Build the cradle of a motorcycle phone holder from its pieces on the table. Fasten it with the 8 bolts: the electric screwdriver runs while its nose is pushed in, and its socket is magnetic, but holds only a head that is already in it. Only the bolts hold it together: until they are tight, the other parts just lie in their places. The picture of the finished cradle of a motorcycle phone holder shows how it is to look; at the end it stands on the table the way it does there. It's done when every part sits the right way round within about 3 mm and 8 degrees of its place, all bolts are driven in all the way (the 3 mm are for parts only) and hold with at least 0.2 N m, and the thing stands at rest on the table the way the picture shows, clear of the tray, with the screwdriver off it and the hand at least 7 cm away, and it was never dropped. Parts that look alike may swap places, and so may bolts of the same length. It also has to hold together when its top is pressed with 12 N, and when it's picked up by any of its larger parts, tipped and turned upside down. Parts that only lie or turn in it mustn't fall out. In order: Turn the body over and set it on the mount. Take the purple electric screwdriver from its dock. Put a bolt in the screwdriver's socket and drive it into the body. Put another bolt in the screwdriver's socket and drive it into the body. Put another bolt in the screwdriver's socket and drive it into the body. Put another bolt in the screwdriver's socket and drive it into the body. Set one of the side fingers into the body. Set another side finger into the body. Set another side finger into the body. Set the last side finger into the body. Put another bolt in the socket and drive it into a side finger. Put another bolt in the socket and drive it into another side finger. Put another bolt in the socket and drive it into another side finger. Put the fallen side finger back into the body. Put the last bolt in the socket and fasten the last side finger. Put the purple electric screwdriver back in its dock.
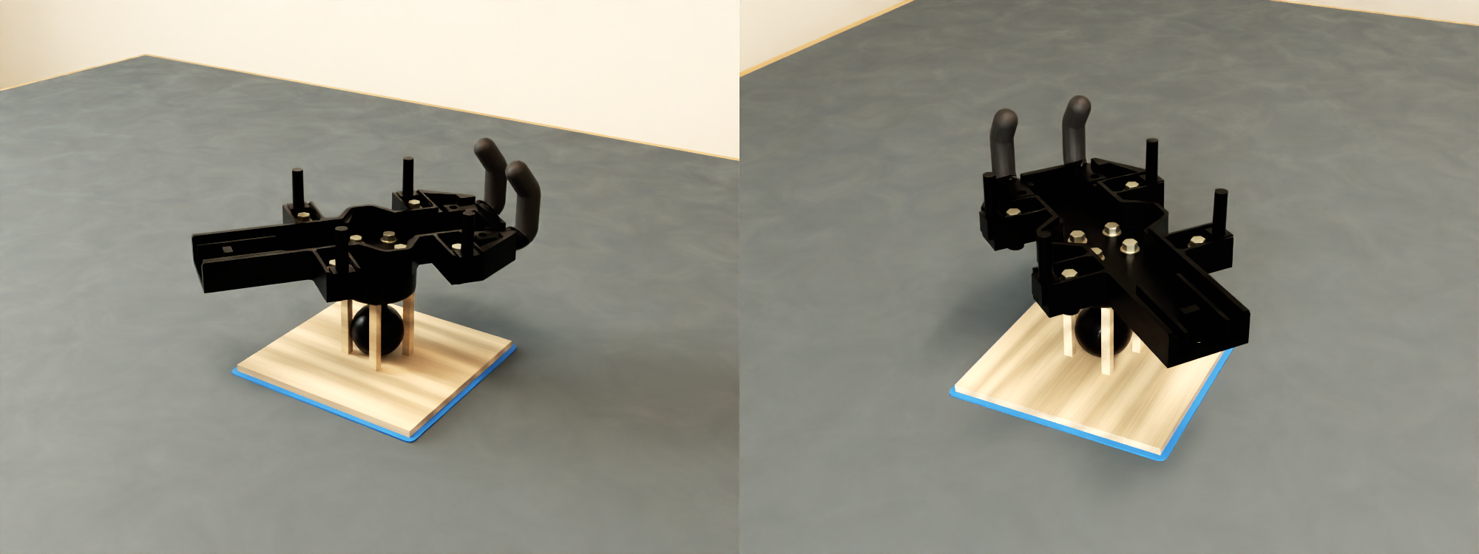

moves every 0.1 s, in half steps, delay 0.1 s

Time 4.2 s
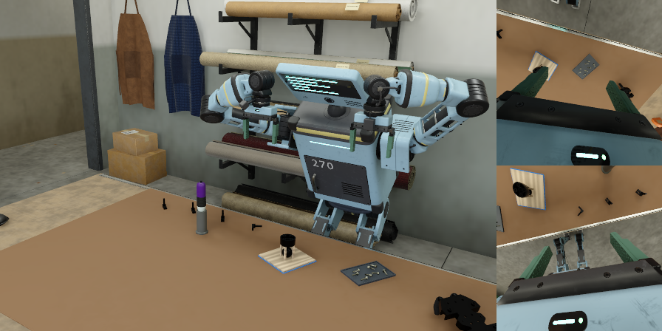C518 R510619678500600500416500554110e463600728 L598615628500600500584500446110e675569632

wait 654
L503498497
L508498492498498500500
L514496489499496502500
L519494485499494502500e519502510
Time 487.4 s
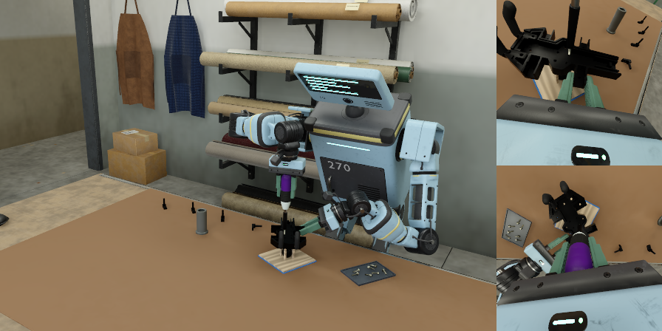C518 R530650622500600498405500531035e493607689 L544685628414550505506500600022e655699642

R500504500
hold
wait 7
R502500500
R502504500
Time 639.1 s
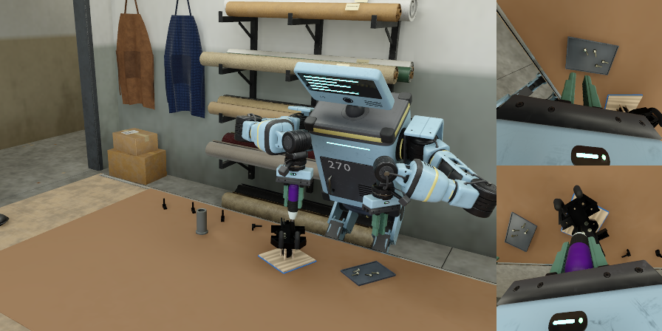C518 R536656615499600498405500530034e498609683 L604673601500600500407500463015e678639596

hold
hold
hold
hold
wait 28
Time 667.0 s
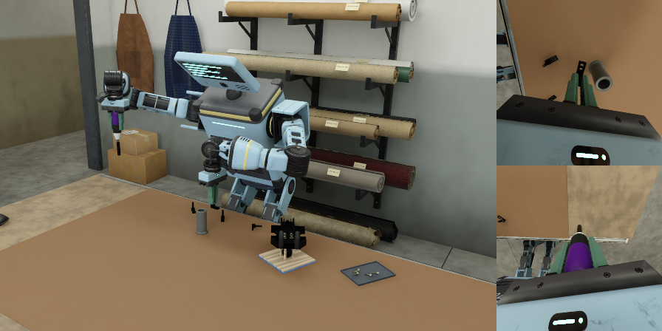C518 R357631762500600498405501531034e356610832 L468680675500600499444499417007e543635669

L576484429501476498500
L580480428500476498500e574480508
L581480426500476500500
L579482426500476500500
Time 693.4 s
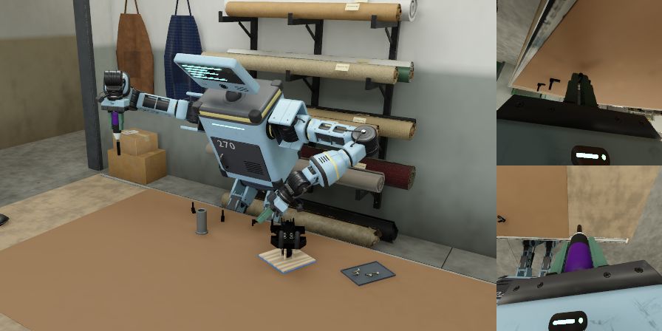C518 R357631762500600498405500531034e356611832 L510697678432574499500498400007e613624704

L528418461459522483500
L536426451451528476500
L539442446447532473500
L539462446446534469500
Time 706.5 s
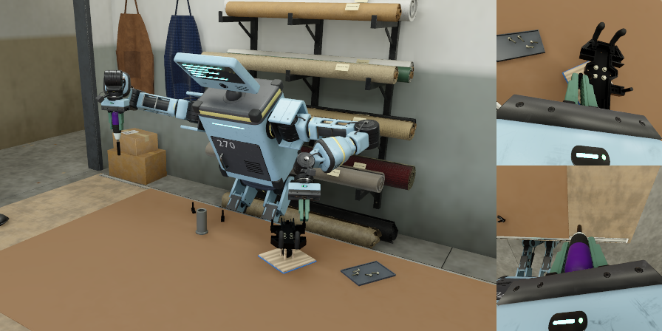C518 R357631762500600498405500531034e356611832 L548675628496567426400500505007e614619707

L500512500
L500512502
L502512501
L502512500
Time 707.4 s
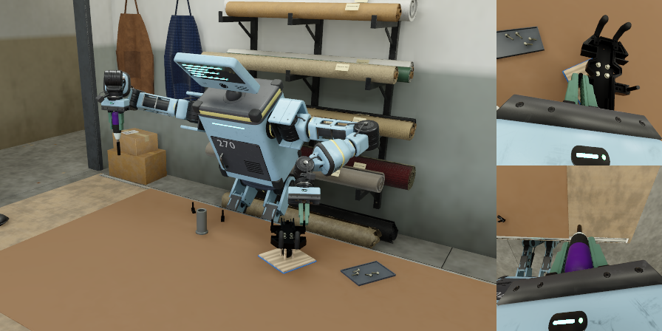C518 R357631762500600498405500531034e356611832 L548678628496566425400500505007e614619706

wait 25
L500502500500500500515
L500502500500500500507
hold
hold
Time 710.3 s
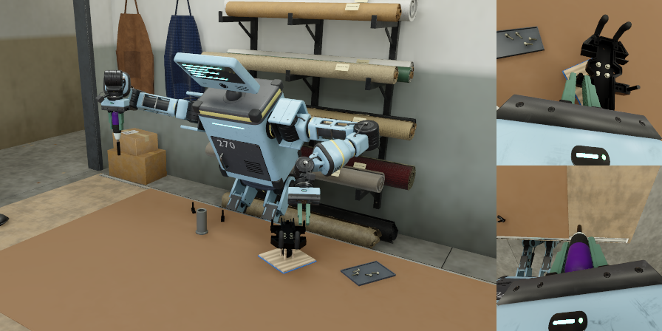C518 R357631762500600498405500531034e356611832 L548678628496566425400500505014e614619706

hold
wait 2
L502486510
L499468523502500500505
L480466539506500501500e503502505
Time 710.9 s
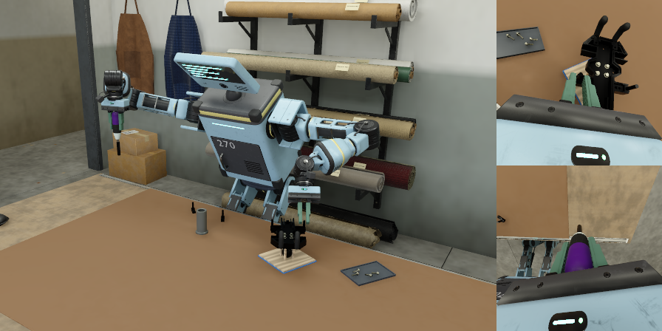C518 R357631762500600498405500531034e356611832 L548676630496566425400500505014e614619707

L457480553510498500500
L435498558515498501497
L424514561518498500500
L418516562519498502500
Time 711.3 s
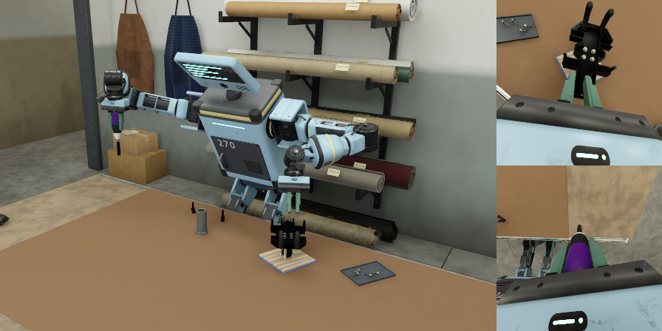C518 R357631762500600498405500531034e356611832 L537673641496573431400499504016e613621704

L420516564519496502500
L422516563519496502500e434556435
L422514563519496502500
L423514565519494502500
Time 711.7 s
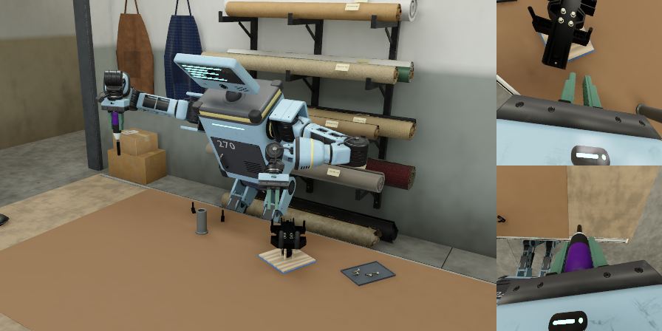C518 R357631762500600498405501531034e356611832 L520677655497582442400498502016e601631690

L425514565517494502500
L425518567519494502500
L423518567519494504500e401536461
L421516565519494504500e399512464
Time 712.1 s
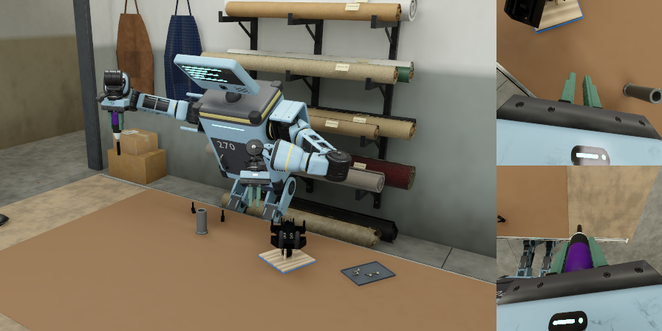C518 R357631762500600498405500531034e356612831 L503680669498589454400496497016e581642678

L422514563519494502500e400488466
L420514564519494502500e399474470
L418514564519492502500e398468476
L421514565519492502500e399462482
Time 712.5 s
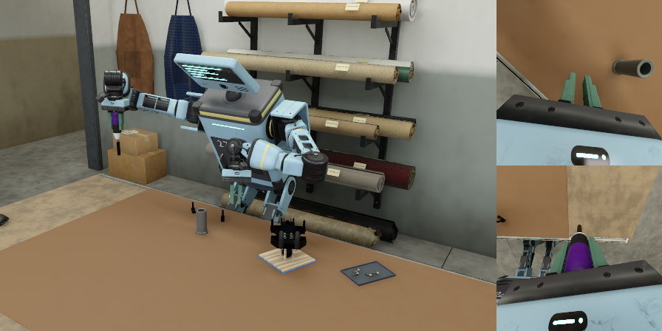C518 R357631762500600498405500531034e356611832 L486683683499594466401495491016e559641671

L423512565519492502500e403468489
L421510565519492502500
L419508566519492502500
L419512566521490501500e411518516
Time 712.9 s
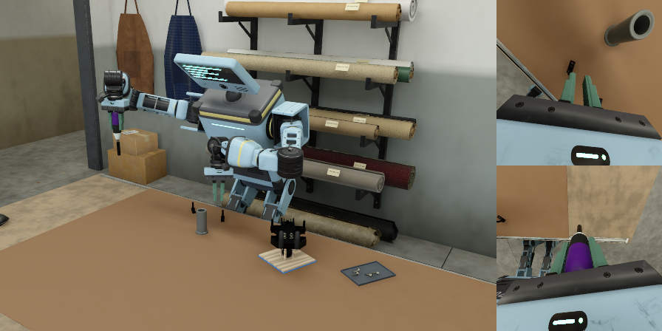C518 R357631762500600498405500531034e356611832 L468686697500598479401496484016e537636669

L421516565521490501500
L422516563519490502500
L425512558517490502500
L441508546515492501500
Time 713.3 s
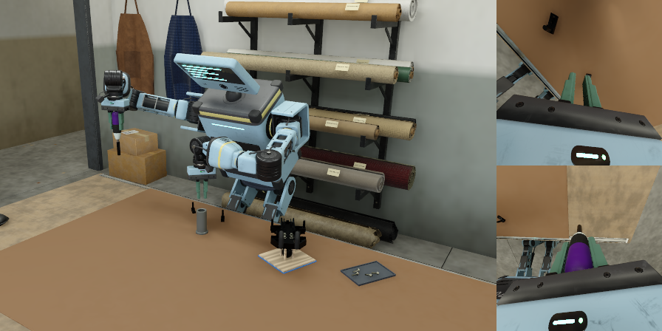C518 R357631762500600498405500531034e356611832 L451689711500600494403499476016e518640673

L460506532510496500500
L479504517504498501500
L493502506
hold
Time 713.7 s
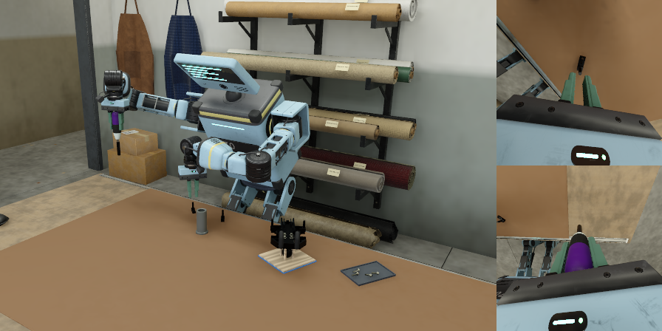C518 R357631762500600498405500531034e356611832 L443690717500600500404500472016e509643678

hold
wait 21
L500508500
L498526500
L498538500500502500500
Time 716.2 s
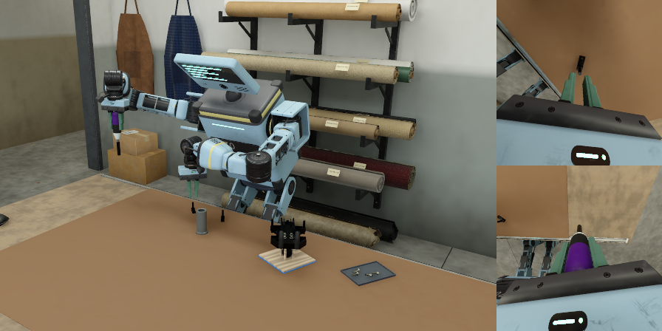C518 R357631762500600498405500531034e356611832 L443691717500600500404500473016e509644678

L498536500
L500530502
L500526500
L502520500
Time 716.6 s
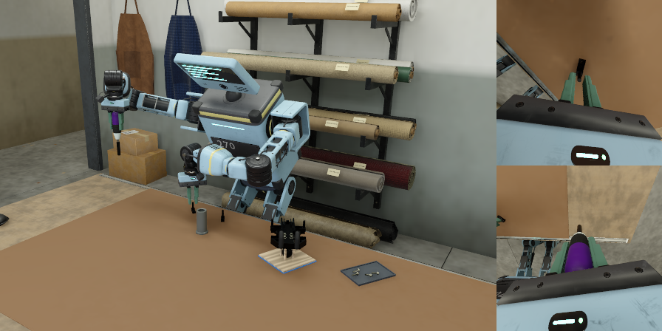C518 R357631762500600498405500531034e356611832 L443698717500600500404500473016e509648679

L501514498
hold
L500502500
L500500502500500500485
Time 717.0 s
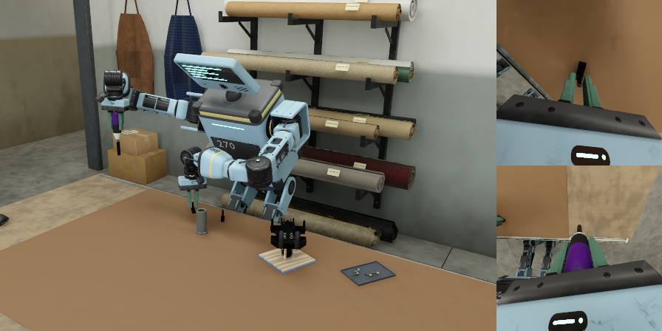C518 R357631762500600498405500531034e356611832 L443701717500600500404500473016e510649679

hold
L500500500
hold
hold
hold
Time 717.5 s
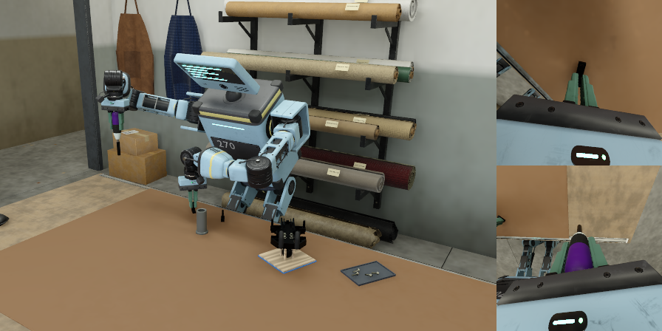C518 R357631762500600498405500531034e356611832 L443702717500600500404500473007e510649679

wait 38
L500488500
L502464500
L509446488500496500500e507468486
L524446464500488500500
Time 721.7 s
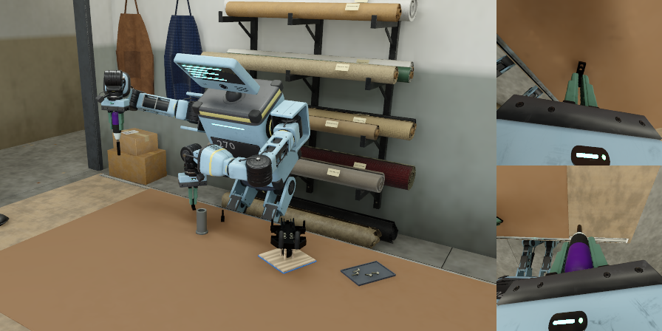C518 R357631762500600498405501531034e356611832 L443696716500600500404500473007e510648678

L539458440500480500500
L552474424500474500500
L559482419502472500500
L561484416500472500500
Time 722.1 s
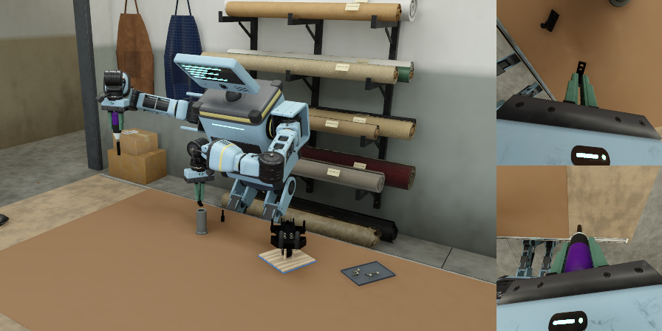C518 R357631762500600498405501531034e356611832 L452688703500600500409500458007e520642673

L560484414500472498500
L560482414500472498500e579480488
L560482414500472500500
L561482416500472500500
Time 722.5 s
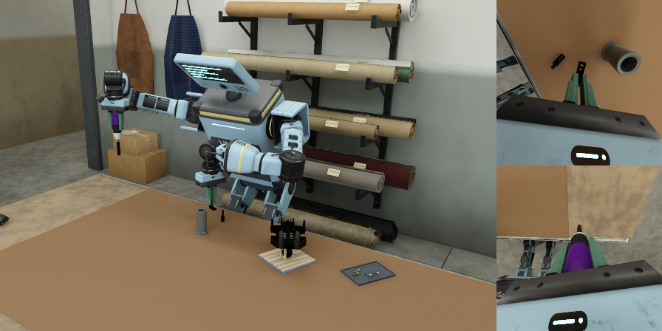C518 R357631762500600498405500531034e356611832 L466685684500600500420500440007e538639669

L561484416500472500500
L558482413500472500500
L559482410500472498500
L562482412500472498500e552478504
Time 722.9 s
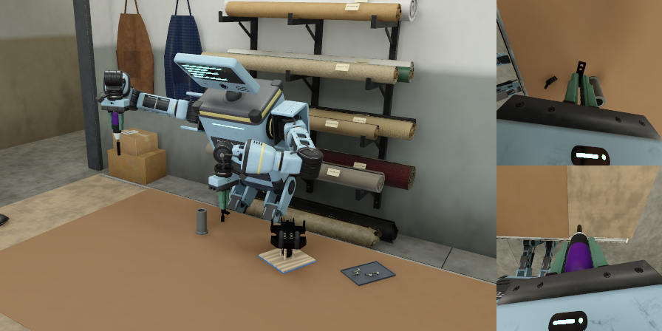C518 R357631762500600498405501531034e356611832 L479681666500600501435500424007e554637669

L565482415498472500500
L563482416498472500500
L560482414500472500500
L560482414500472498500
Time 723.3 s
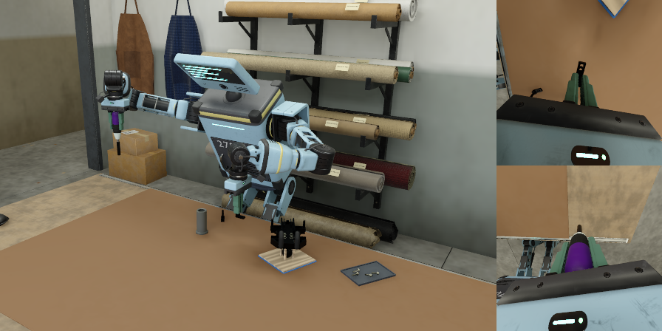C518 R357631762500600498405500531034e356611832 L492677647500600500452500412007e564633671

L558480415500472498500
L558482413498472500500
L560484412498470500500e504484501
L560486414498472499500
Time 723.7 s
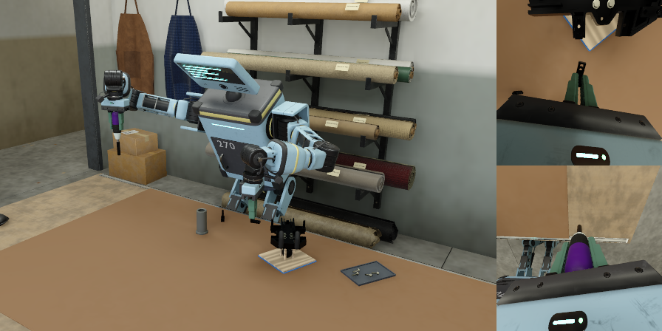C518 R357631762500600498405500531034e356611832 L505673628500600500472500404007e568631671

L559486419500474498500
L553492426500474498500
L540500442498480500500
L521518468498490500500
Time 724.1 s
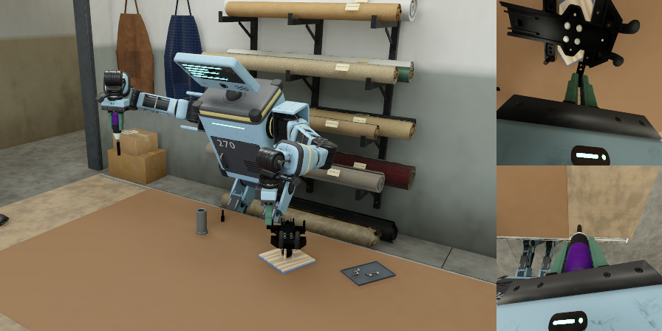C518 R357631762500600498405500531034e356611832 L518671611501600501492501400007e565628671

L507526488
hold
L500504500
hold
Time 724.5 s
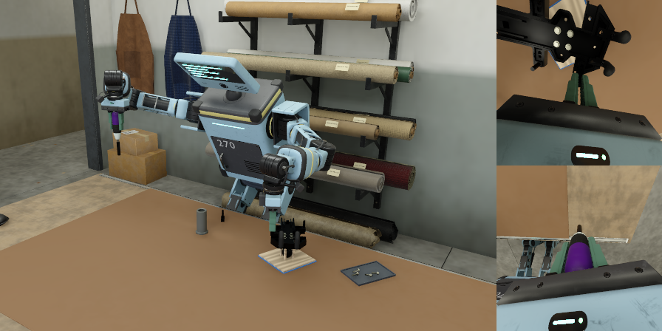C518 R357631762500600498405500531034e356611832 L520674609501600500494500400007e564629670

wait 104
L500502502
L501504504
L501506504
L501508504
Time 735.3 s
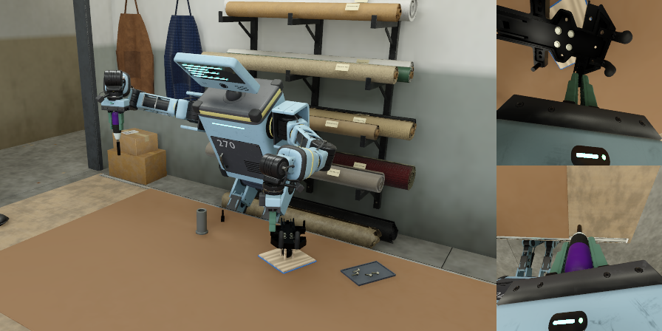C518 R357631762500600498405500531034e356611832 L520675609501600500494500400007e565629671

L500510502
L500510500
L502510500
L500510500
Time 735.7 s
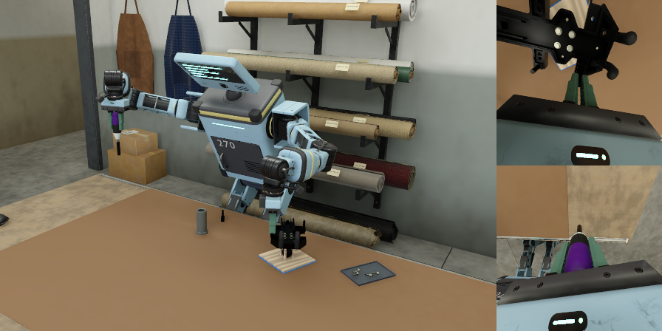C518 R357631762500600498405500531034e356611832 L520677609501600500494500400007e565630671

L500508500
L500508500
L502508500
L502508500
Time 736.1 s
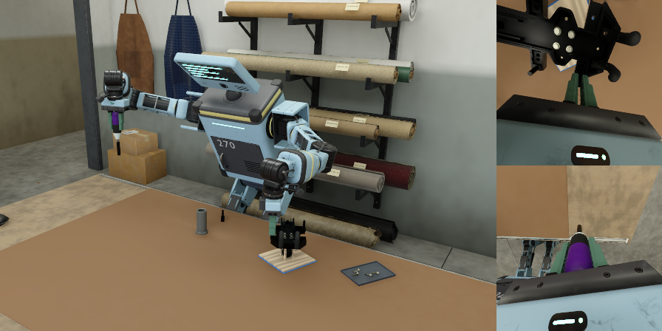C518 R357631762500600498405500531034e356611832 L520679609501600500494500400007e565631671

L500508500
hold
hold
hold
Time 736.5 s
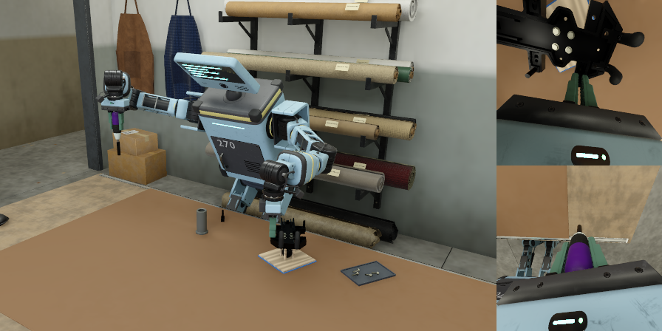C518 R357631762500600498405500531034e356611832 L520680609501600500494500400007e566632671

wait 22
L500500500500500500514
L500500500500500500506
hold
hold
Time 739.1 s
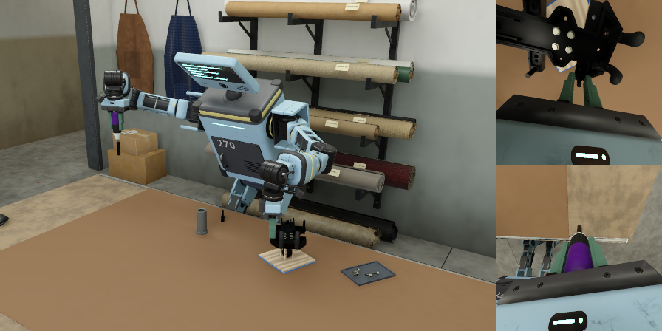C518 R357631762500600498405500531034e356611832 L520680609501600500494500400013e566632671

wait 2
L500490500
L500466500
L493452514500502500505e506476499
L477460544500506500500
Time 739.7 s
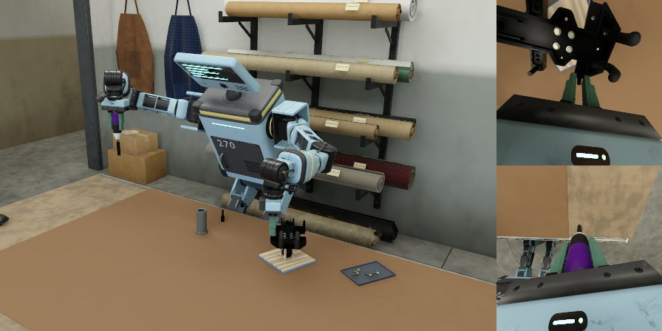C518 R357631762500600498405500531034e356611832 L520677609501600500494500400013e565630671

L465478572500510500500
L457490588500514500500
L453498597500514500500
L451500600502514501500
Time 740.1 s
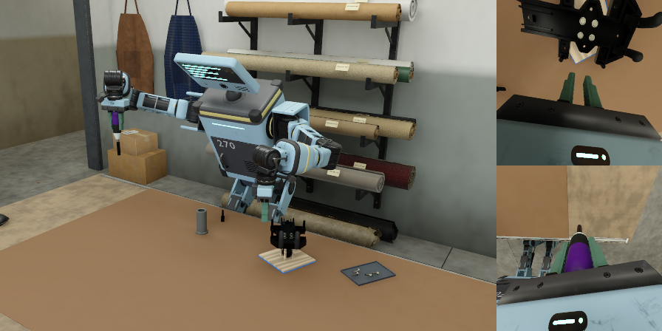C518 R357631762500600498405501531034e356611832 L513671623501600499487499401018e571629672

L453500599502514501503e507500503
L452502595502514500500
L450502596502514500494
L450502596502514501500
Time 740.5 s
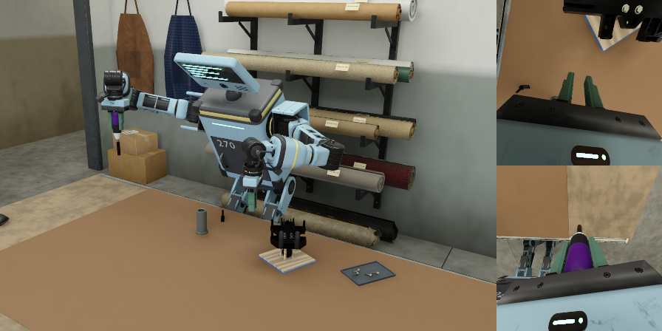C518 R357631762500600498405500531034e356611832 L502671644501600499477500403021e572630673

L451500598500514502500
L451500598500514500500e467502489
L453500597502514500500
L453500597502514500500
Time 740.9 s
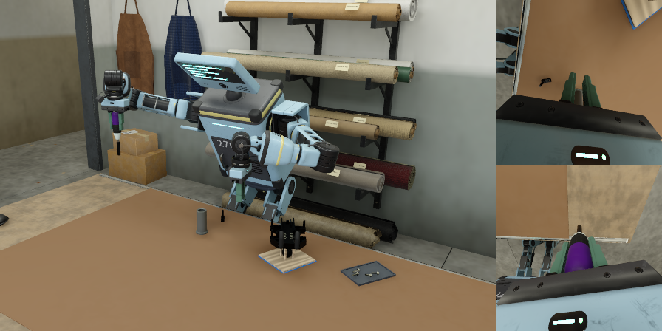C518 R357631762500600498405500531034e356611832 L491671665500600499467499406015e567631671

L454508595502514500500
L455526590502514501500
L459548579502512501500
L464570566500510500500e453534501
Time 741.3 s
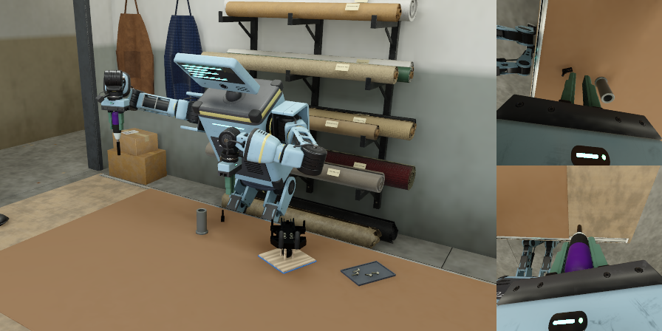C518 R357631762500600498405500531034e356611832 L481673685500600500457500410015e555634669

L473576551500508500500
L483562535
L492540518500502502500
L497518507
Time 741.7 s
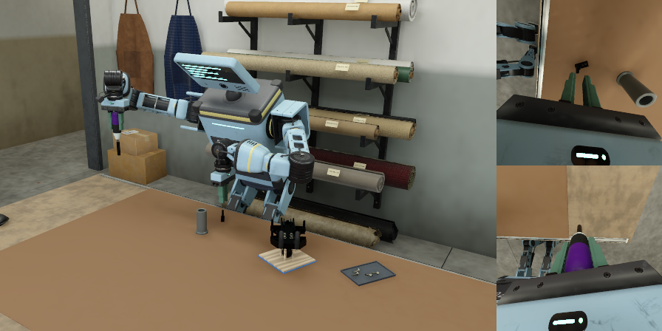C518 R357631762500600498405500531034e356611832 L475688697501600500452500412015e547642670

hold
hold
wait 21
L500502500
L500516500
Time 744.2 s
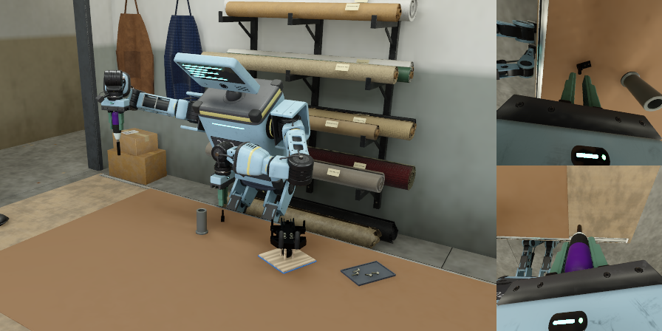C518 R357631762500600498405500531034e356611832 L475690698500600500452500412015e547643670

L500532500
L500536498
L498534499
L498530500
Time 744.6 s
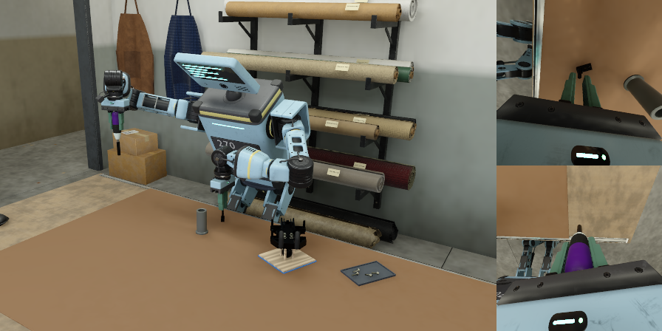C518 R357631762500600498405500531034e356611832 L475696698500600500452500412015e547646671

L500524500
L502516500
L502508500
hold
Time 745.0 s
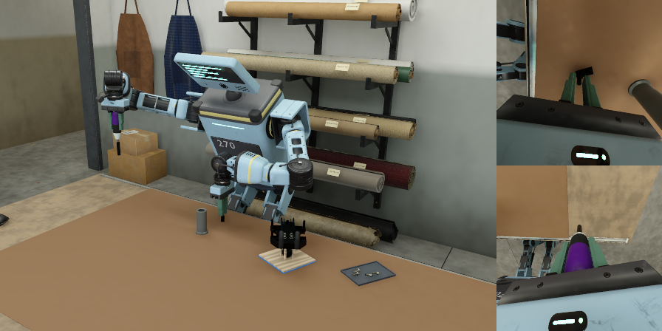C518 R357631762500600498405500531034e356611832 L475701698500600500452500412015e547648671

hold
L500500500500500498486
hold
hold
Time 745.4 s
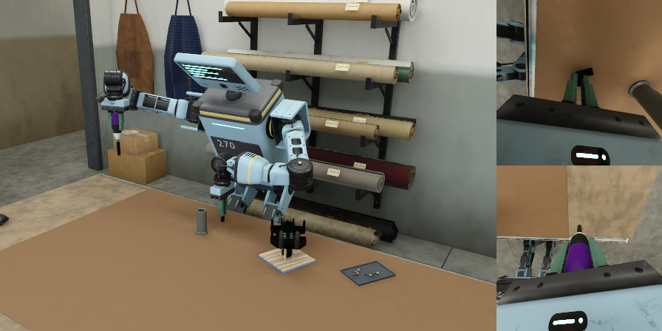C518 R357631762500600498405500531034e356611832 L475701698501600500452500412007e547648671

hold
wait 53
L500486500
L500462500500502500500
L489444496500514500500
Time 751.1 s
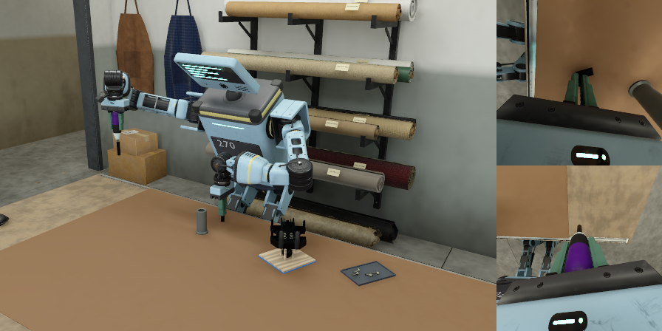C518 R357631762500600498405500531034e356611832 L475700698501600500452500412007e547648671

L471440490500532500500e469462489
L451444485500550500500
L438452481500564500500
L433456478500570500500
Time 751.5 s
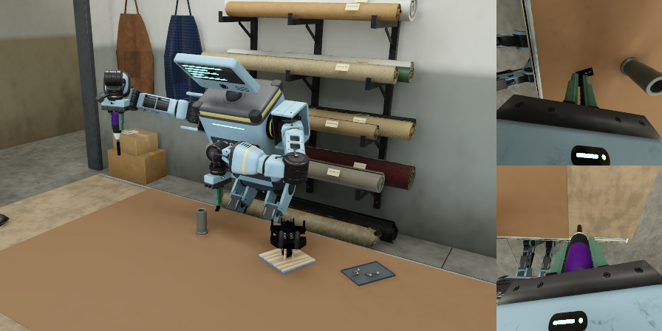C518 R357631762500600498405500531034e356611832 L469688695500600500434500425007e541641669

L434454474500570500500
L434454474499570502500
L433458476499572502500
L431460477498572500500
